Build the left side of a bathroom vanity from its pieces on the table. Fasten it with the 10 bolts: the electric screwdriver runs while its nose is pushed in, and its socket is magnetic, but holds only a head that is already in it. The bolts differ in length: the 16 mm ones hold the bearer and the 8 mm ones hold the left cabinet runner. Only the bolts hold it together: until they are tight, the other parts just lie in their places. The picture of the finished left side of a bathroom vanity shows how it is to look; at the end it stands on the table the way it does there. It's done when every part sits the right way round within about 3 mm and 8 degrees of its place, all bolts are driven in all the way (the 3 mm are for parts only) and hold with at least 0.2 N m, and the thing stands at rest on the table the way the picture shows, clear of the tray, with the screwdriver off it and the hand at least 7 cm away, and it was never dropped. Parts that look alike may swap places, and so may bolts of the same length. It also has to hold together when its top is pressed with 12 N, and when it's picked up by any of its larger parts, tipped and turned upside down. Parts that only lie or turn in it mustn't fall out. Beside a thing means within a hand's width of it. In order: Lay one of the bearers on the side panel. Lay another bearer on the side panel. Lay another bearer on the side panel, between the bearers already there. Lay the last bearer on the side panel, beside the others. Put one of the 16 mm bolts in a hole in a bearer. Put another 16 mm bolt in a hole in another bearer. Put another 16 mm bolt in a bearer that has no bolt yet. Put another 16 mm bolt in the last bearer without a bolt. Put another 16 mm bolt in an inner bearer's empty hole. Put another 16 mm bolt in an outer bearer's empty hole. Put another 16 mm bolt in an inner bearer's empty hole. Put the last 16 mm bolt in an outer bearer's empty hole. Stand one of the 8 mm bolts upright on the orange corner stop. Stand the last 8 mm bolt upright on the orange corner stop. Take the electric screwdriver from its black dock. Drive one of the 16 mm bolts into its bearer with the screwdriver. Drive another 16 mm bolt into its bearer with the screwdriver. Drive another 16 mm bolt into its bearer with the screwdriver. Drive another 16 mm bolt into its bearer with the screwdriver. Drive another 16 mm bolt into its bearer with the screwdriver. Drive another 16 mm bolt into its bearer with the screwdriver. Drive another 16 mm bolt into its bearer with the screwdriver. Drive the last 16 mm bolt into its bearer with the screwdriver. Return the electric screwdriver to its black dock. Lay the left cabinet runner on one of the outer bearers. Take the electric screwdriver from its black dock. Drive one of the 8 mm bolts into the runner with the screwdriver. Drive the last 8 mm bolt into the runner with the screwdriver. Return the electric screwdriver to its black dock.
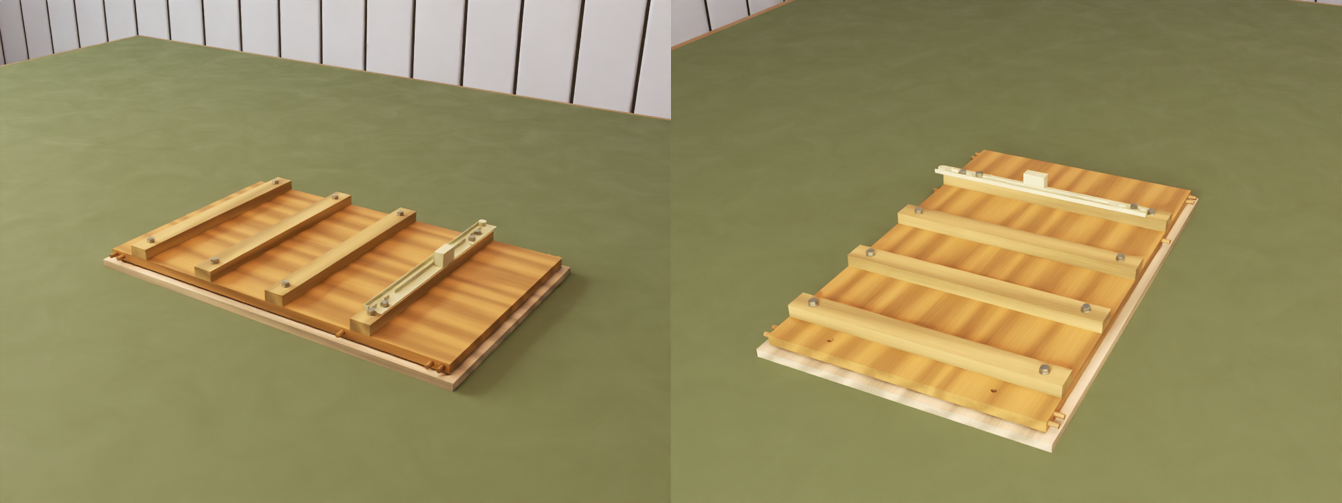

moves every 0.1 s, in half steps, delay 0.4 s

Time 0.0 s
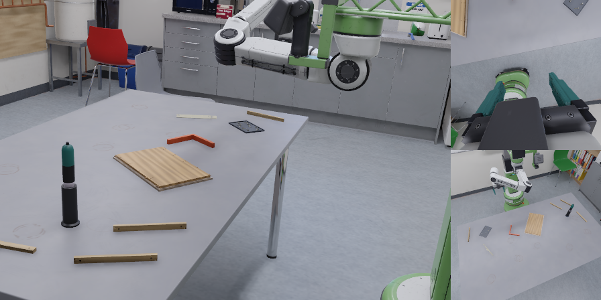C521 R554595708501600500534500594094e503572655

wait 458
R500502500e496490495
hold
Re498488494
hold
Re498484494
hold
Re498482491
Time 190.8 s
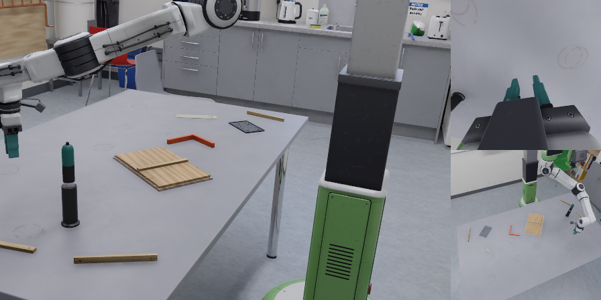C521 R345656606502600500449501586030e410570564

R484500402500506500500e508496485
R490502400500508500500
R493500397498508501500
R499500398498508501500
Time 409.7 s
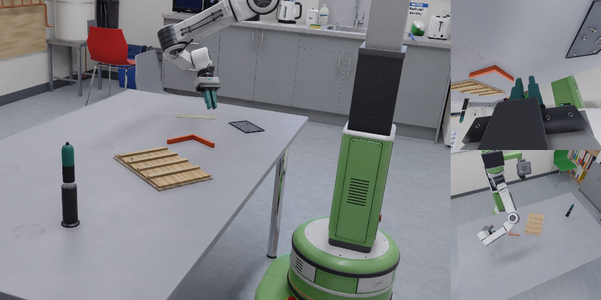C521 R497656780526577441588505546014e454583741

R593514543484502488500
R582524537485502489500
R570534529488502489500
R551544522491500492500
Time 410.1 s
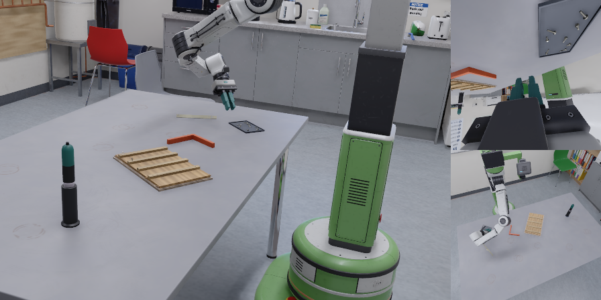C521 R517658789532565431590503544014e468590758

R529548515495500497500
R514544507499500498500
R507534505
R504524502
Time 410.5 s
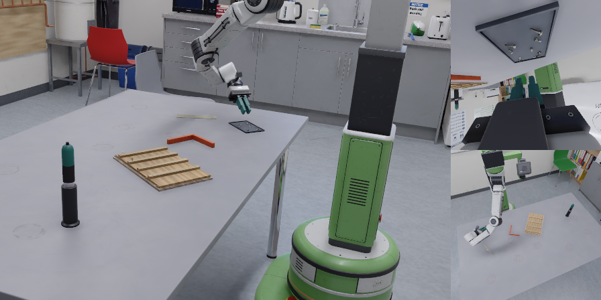C521 R532665795536555425590500543014e485596771

R500516500
R497510500
R500504500
hold
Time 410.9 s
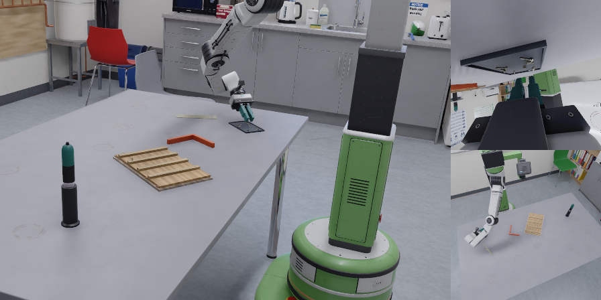C521 R534673797536554424590500543014e493598774

hold
hold
hold
hold
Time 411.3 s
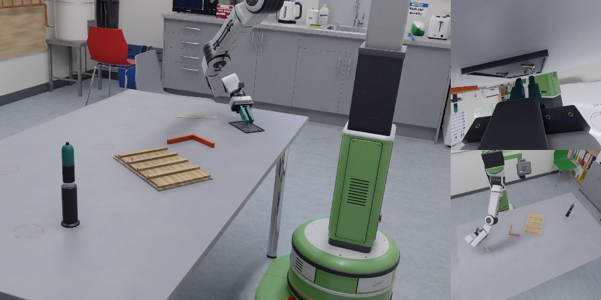C521 R534674796536555424590500543014e493598774

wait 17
R501502502
R503506503
R504510505
R503510503
R500508500
R498506501
R498504501
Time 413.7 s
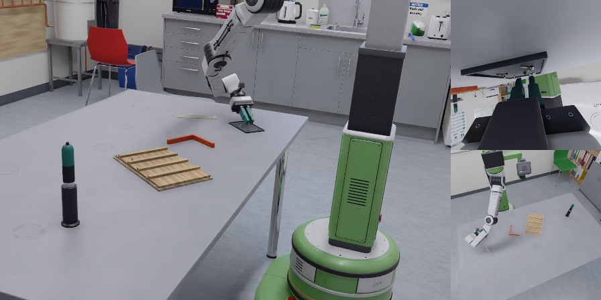C521 R534675797536554424590500543014e495599775

R500502500
R500502500
R500502500
R500502500
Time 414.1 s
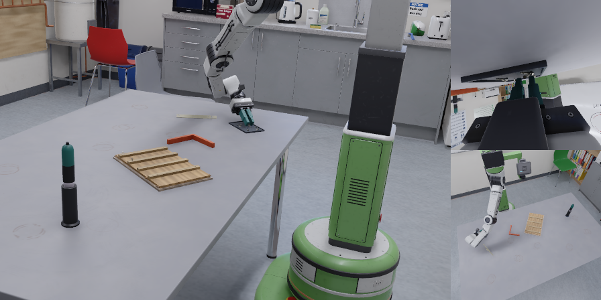C521 R534677797536554424590500543014e497599775

R500502500
R500500500
hold
hold
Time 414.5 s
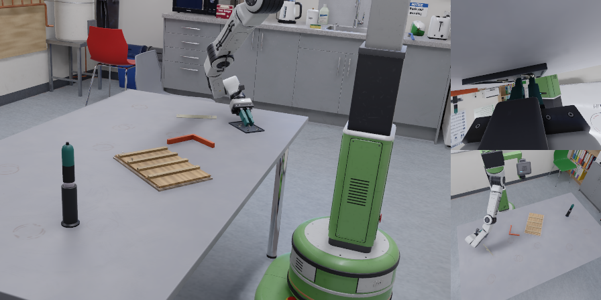C521 R534677797536554424590500543014e497599775

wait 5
R502500499500500500497
hold
hold
R500500500500500500508
hold
R500500500500500500497
hold
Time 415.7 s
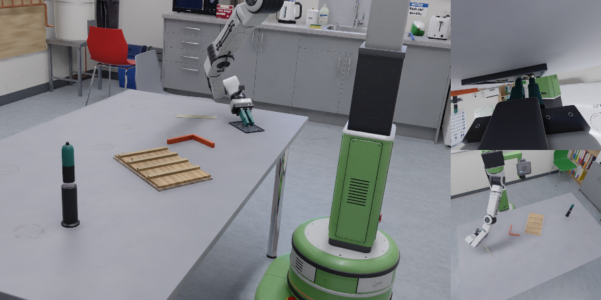C521 R534677797536554424590500543014e497599775

hold
R500500500500500500508
R500500500500500500497
hold
hold
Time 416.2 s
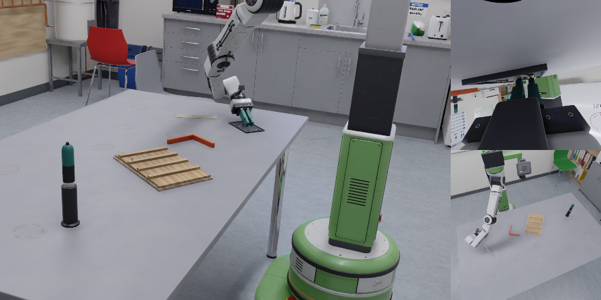C521 R534677797536554424590500543009e497599775

R502500499500500500497
hold
hold
R500500500500500500508
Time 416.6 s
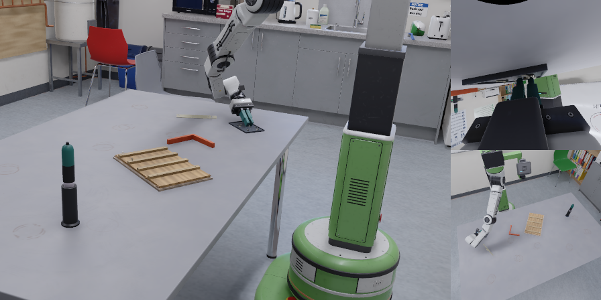C521 R534677797536554424590500543010e497599776

R500500500500500500497
R500500500502500499497
hold
R500500500498500501500
R500500500498500501500
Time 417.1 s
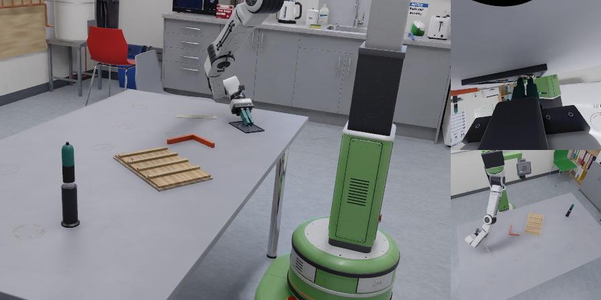C521 R534677797536554424590500543008e497599776

hold
hold
hold
hold
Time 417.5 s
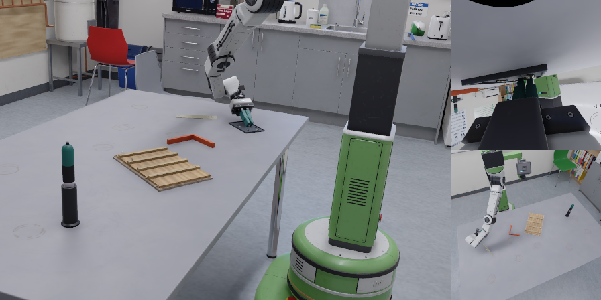C521 R534677797536554424590500543006e498599776

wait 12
R502494499
R502488499
R500478500
R498464501
R493448498
R483440493503500500500
